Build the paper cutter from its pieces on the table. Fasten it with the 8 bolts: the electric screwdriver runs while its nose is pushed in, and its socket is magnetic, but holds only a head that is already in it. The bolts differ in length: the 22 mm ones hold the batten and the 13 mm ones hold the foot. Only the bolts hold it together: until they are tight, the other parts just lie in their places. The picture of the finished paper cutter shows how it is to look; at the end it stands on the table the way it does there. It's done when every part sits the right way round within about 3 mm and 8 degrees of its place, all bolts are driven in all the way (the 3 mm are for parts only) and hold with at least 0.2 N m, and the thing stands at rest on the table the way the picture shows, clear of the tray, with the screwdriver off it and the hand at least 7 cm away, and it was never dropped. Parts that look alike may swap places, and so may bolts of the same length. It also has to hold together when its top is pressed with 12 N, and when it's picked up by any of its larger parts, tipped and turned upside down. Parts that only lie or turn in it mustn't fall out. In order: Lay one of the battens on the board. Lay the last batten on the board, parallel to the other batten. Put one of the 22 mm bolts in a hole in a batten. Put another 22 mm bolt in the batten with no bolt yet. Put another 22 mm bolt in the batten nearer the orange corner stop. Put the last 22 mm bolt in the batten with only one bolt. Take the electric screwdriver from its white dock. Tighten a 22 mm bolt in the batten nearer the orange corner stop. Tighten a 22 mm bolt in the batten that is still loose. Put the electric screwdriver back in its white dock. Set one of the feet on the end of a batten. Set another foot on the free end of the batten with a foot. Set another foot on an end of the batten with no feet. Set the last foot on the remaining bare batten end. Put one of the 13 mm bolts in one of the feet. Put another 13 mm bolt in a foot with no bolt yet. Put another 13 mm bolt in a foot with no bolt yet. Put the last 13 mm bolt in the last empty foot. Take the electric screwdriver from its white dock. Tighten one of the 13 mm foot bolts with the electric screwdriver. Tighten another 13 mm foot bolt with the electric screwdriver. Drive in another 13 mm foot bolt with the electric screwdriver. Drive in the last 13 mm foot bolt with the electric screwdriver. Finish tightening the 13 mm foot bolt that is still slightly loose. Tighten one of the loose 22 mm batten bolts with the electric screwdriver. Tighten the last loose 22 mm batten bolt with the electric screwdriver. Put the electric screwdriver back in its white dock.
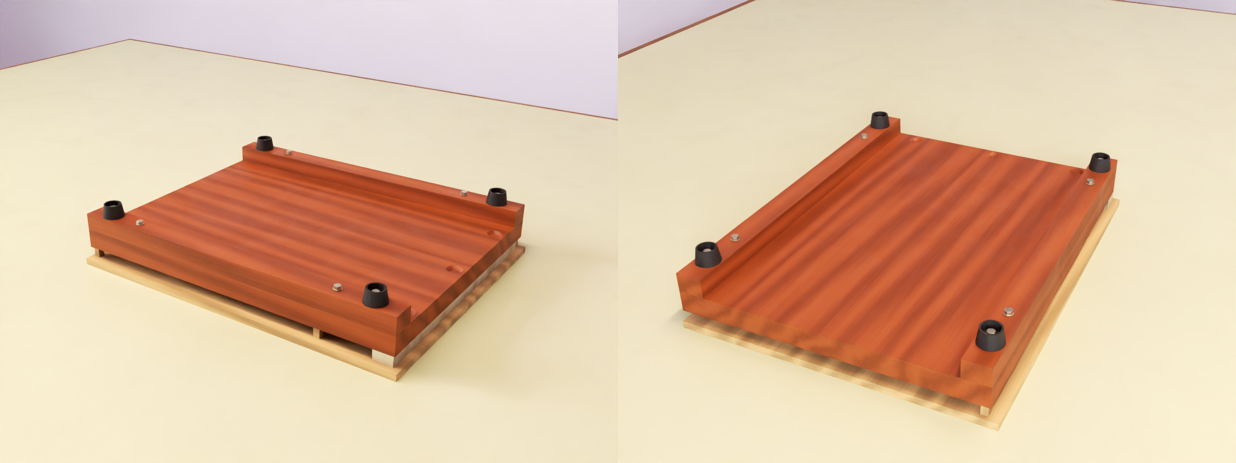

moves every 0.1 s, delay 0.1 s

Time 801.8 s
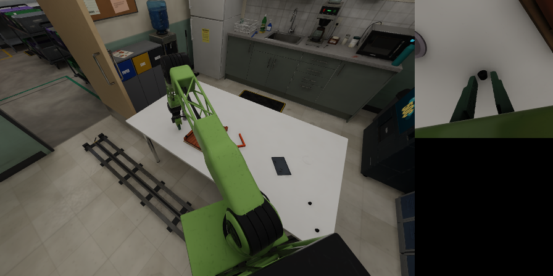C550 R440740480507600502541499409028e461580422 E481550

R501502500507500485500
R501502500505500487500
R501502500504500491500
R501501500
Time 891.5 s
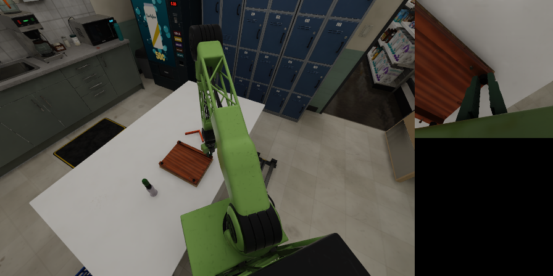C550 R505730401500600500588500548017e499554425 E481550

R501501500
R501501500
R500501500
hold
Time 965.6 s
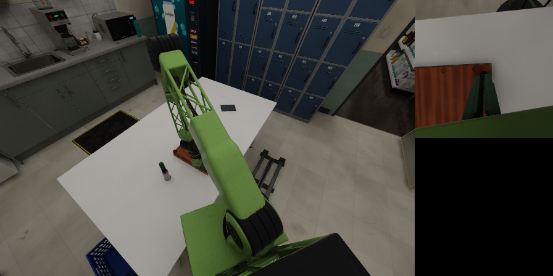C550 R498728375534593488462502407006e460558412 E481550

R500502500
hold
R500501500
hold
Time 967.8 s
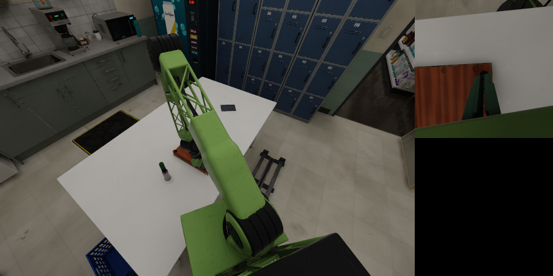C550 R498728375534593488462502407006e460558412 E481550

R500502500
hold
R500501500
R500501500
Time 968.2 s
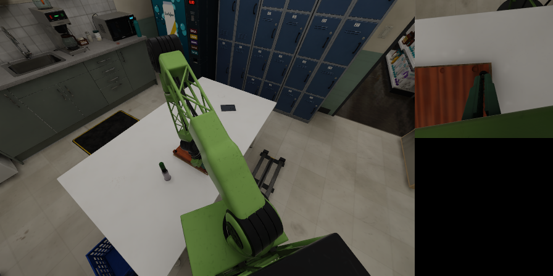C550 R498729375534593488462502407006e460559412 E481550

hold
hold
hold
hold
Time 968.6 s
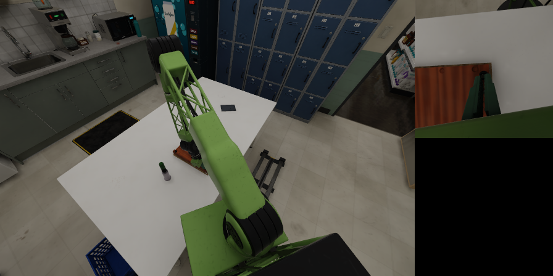C550 R498729375534593488462502407006e460559412 E481550

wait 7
R500500500500501500514
R500500500500501500507
hold
hold
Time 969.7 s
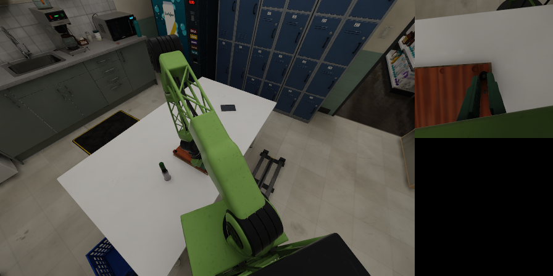C550 R498729375534593488461502408013e460559412 E481550

hold
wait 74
R500498500
R500495500
R502490505501501499500
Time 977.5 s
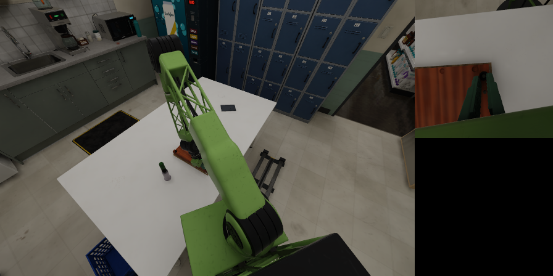C550 R498728375534593488461502408013e460558411 E481550

R505486514503504499500
R508486526507509499500
R512490539511513499500
R515493547513515499500
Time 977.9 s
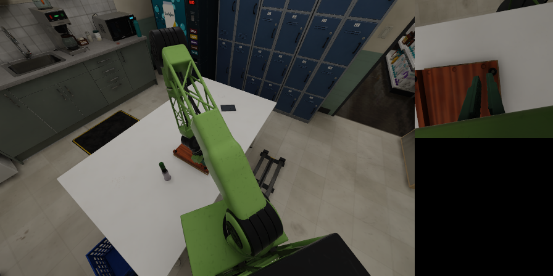C550 R501723383534594492452510413013e469550412 E481550

R518494551514515498500
R519495551514515498508
R519496552514515498500
R520497552514515498500
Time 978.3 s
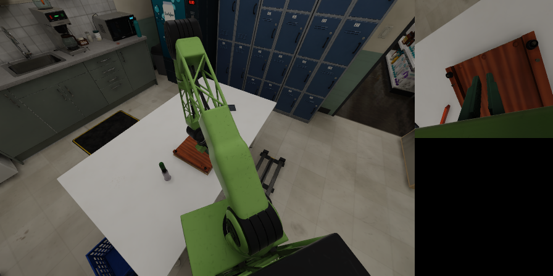C550 R509720406536593503434527430022e484546415 E481550

R519497551514515498500
R519498550514515498500
R520498550514515498500
R520500551514514499500
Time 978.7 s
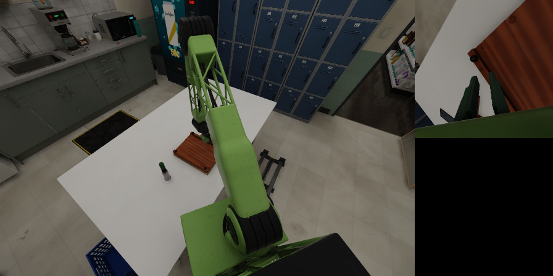C550 R518719428541591512421541454021e494546419 E481550

R518501551514514499500
R517501550514514498500
R515502550514513498500
R516502550514513499500
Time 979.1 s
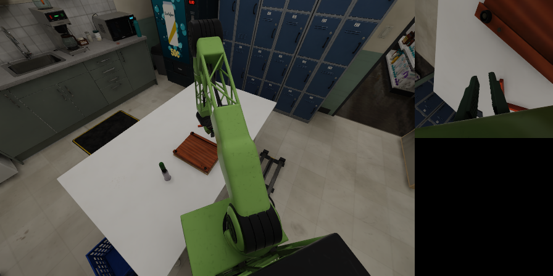C550 R527720453547586522415550486021e501551424 E481550

R516502551514514499500
R516502552514513499500
R517502552514513499500
R518501550514513499500
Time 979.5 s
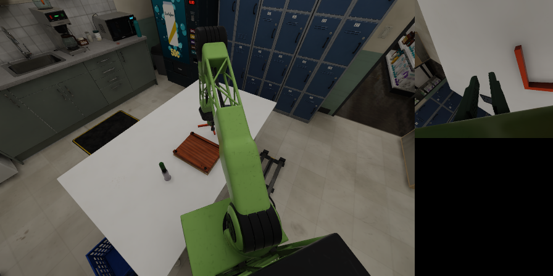C550 R535720476553580528416551515021e507558428 E481550

R518503549515513499500
R518505550515513499500
R519507551515512500500
R519507551515512500500
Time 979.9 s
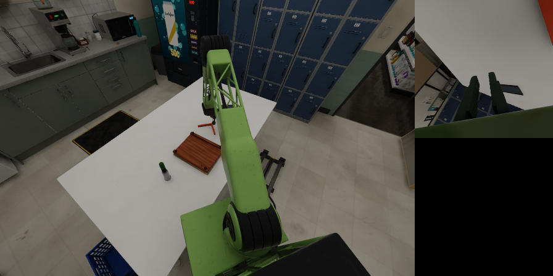C550 R544722498560573533422546542021e512569434 E481550

R521505549515512500500
R521504549516512500500
R519506549516512500500
R518509550516512500500
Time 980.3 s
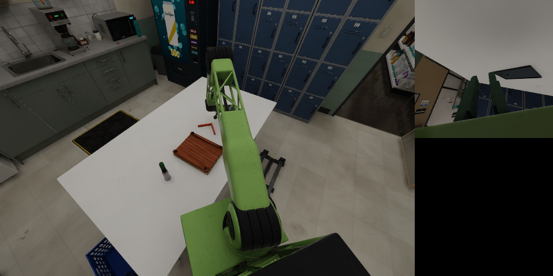C550 R553724520567565536432533566021e517582440 E481550

R518509550517511501500
R518509550517511501500
R517510549517511501500
R515513543516509501500
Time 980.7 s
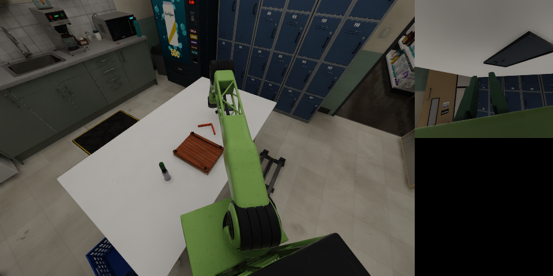C550 R561727539572558538444517581021e522602445 E481550

R512514534514507500500
R507514522510505500500
R501514511505502500500
R499510504
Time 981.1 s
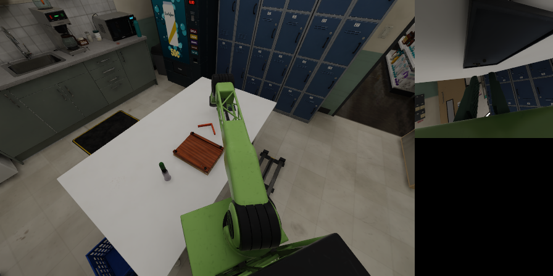C550 R566733552576552539453501588021e524617447 E481550

R499507501
R499504501
hold
hold
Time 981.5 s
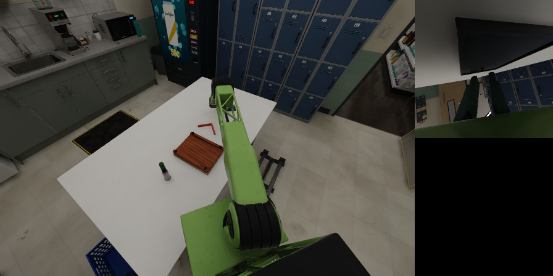C550 R565736553576551540453501588021e523619447 E481550

hold
hold
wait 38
R500500500500501500494
R501502500
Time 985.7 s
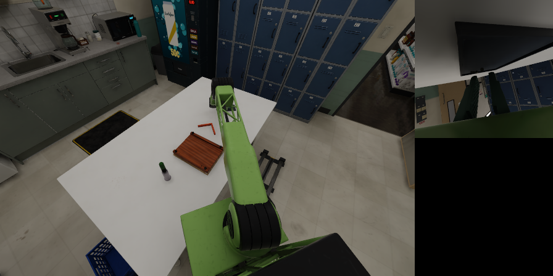C550 R565736553576551540454501589021e523620447 E481550

R501504500500502500500
R501506501500503500500
R500506501500503500500
R501505501
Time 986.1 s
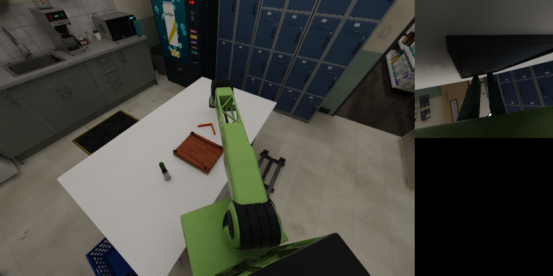C550 R566738553578552537457501590015e523624448 E481550

R501504500
hold
R500502500
hold
R500502500500500500485
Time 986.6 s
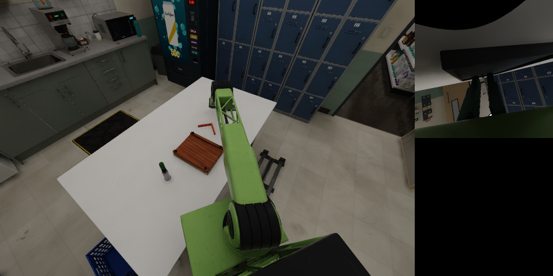C550 R566739553578551536457501590015e523625448 E481550

hold
hold
hold
hold
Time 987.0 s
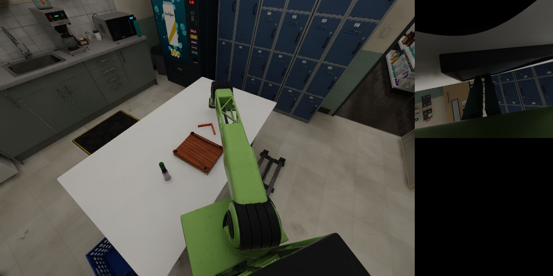C550 R566739553578551537457501590006e523625448 E481550

hold
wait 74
R501500499
R501497499
R498491496500500502500
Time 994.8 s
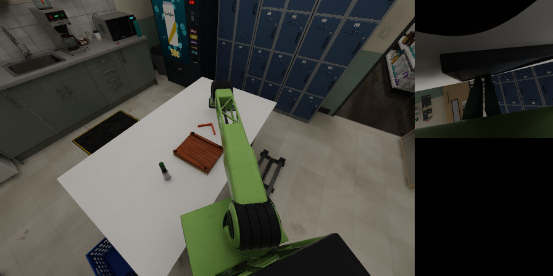C550 R566739553578551536457501590006e523624448 E481550

R493485490500502505500
R486482481501505510500
R476487469501509516500
R469490460501512520500
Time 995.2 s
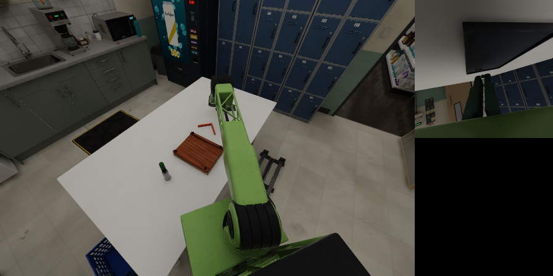C550 R561733546573559534462495592006e521608446 E481550

R466492457502514522500
R465494457502516522500
R465493458502517522500
R464492459502518521500
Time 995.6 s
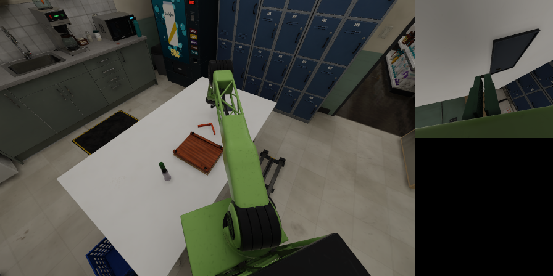C550 R544729526555581522490480598006e518586441 E481550

R464492458503519521500
R464494458503519520500
R464493459502520519500
R463492460502521518500
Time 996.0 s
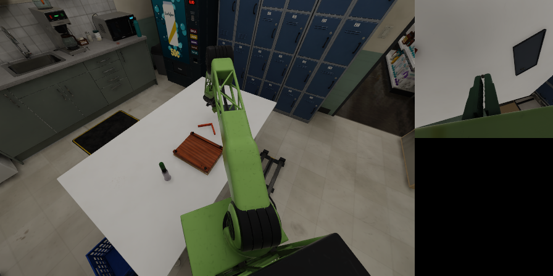C550 R528725508534593514525477594006e515570435 E481550

R463492460502520517500
R464493461502517515500
R465494461502511512500
R465495460502505510500
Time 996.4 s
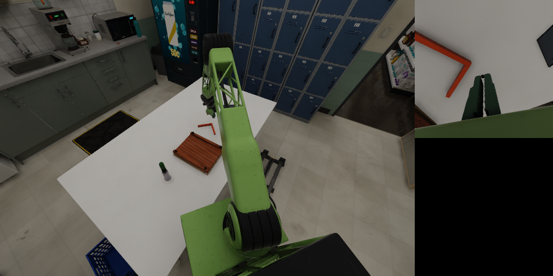C550 R512722490517598512551481584006e510558429 E481550

R465494461502499509500
R465494462502495508500
R464495463502494508500
R464496462502494508500
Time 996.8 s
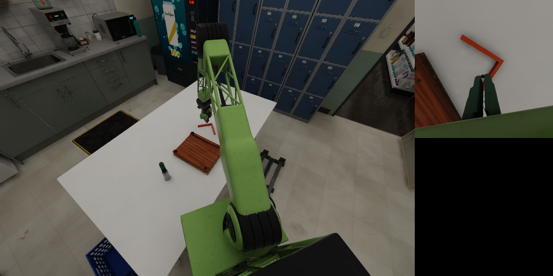C550 R496720474504599516550484585006e503549423 E481550

R466497462502494508500
R466499461502494508500
R466499459502494508500
R465498457502495508500
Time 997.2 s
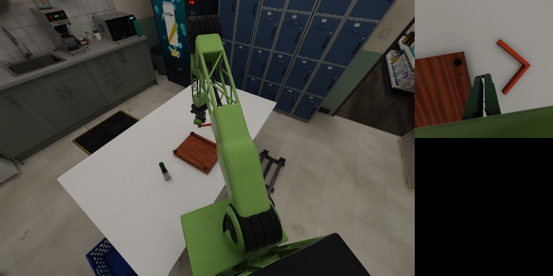C550 R482718459492598519544486589006e494544418 E481550

R465499458502495508500
R464501459501494508500
R465502457501493508500
R466502456500491508500
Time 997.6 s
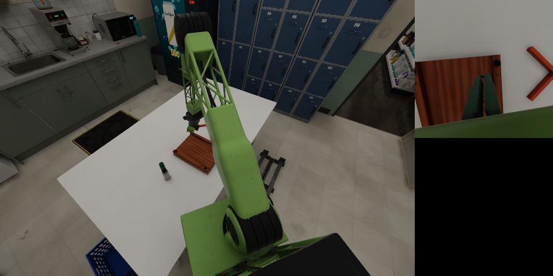C550 R467718441479596521538488592006e484542413 E481550

R466503457498488507500
R466504458497486505500
R466505459496484504500
R470508463496484503500
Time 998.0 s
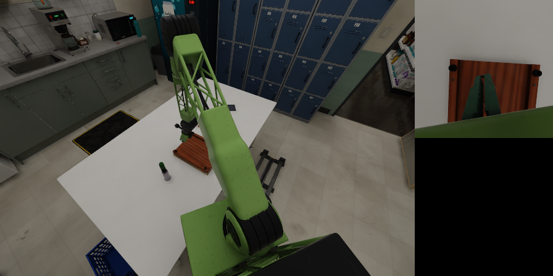C550 R451719422468594514521493597006e472544409 E481550

R478512471496487503500
R486513481497491502500
R494512491
R499509498
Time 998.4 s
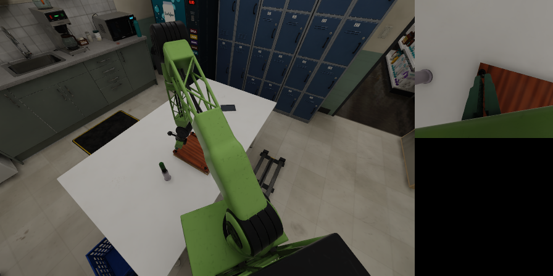C550 R443724411464593503504498600006e466550410 E481550

R500506500
R500503500
R500501500500499500500
hold
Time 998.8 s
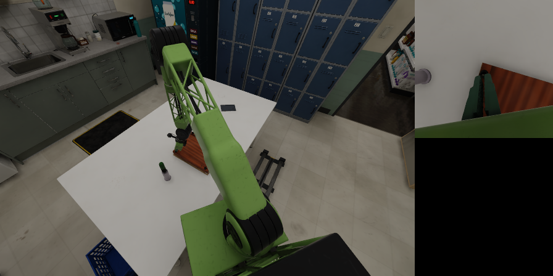C550 R443726411463593503504498600006e465551410 E481550

hold
hold
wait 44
R500501500
R500502500
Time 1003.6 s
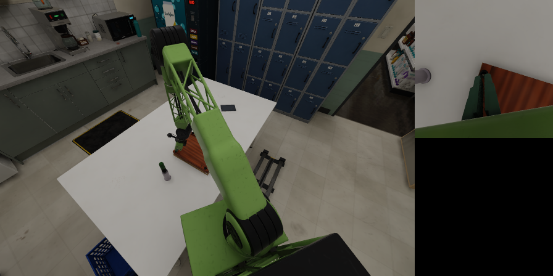C550 R443726411463593503504498600006e465552411 E481550

R500503500
R500503500
R500503500
R500503500
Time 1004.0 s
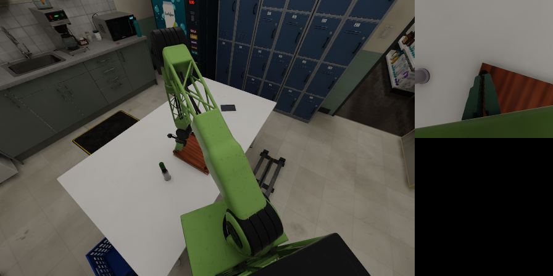C550 R443727411463593503503498600006e465553411 E481550

R500502500
R499502500
R499502500
R500502500
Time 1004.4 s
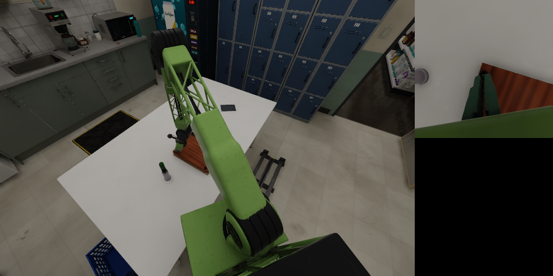C550 R442728411463593503503498600006e465554412 E481550

R500502501
hold
hold
hold
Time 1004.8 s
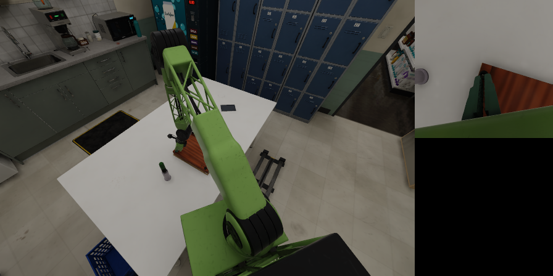C550 R442728411463593503503499600006e465554412 E481550

hold
hold
hold
hold
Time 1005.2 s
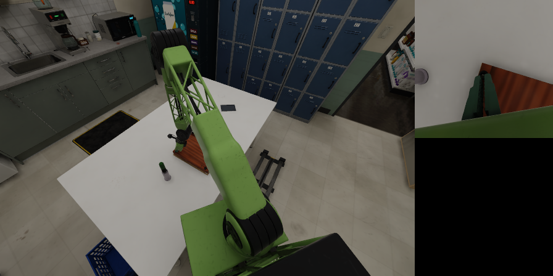C550 R442728411463593503503498600006e465554412 E481550

hold
hold
hold
hold
R500500500500500500515
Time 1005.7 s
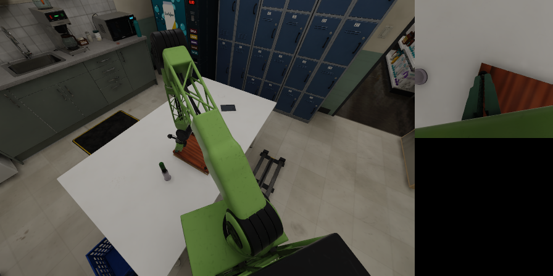C550 R442729411463593503503498600006e465554412 E481550

R500500500500500500507
hold
hold
hold
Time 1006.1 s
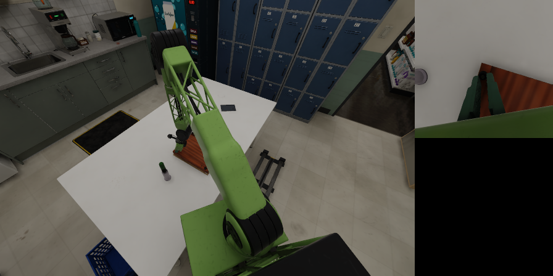C550 R442729411463593503503498600013e465554412 E481550

hold
hold
hold
hold
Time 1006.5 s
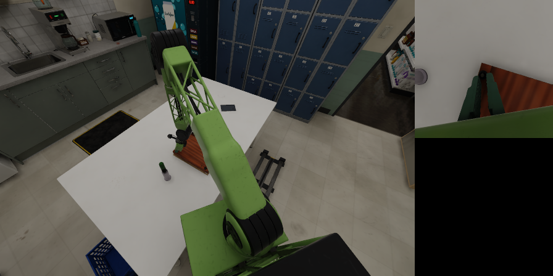C550 R442729411463593503503498600013e465554412 E481550

hold
hold
hold
hold
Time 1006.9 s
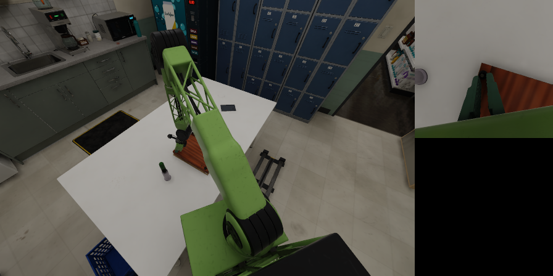C550 R442729411463593503503498600013e465554412 E481550

hold
hold
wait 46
R500499500
R500497500
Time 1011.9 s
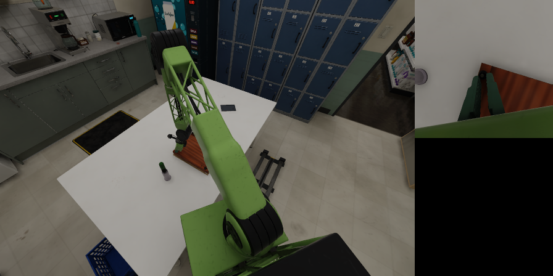C550 R442728411463593503504498600013e465554412 E481550

R499494500
R500488500
R501482500
R501482500
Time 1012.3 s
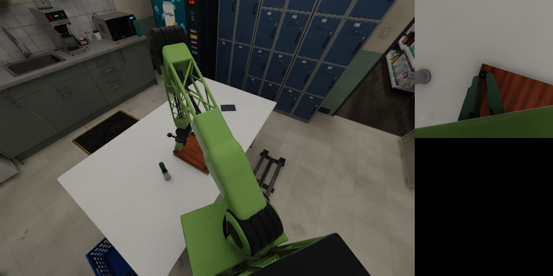C550 R442723411463593503504498600013e466549409 E481550

R501486500
R501492500
hold
hold
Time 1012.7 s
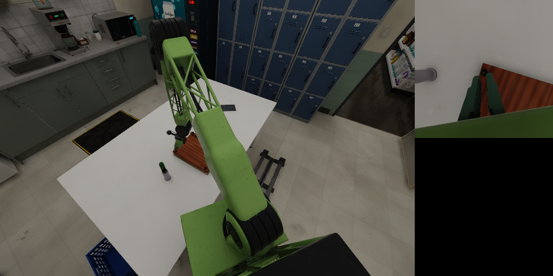C550 R443719411463593503504498600013e467545407 E481550

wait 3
B500499500
B504494498
B511485494
B519475491
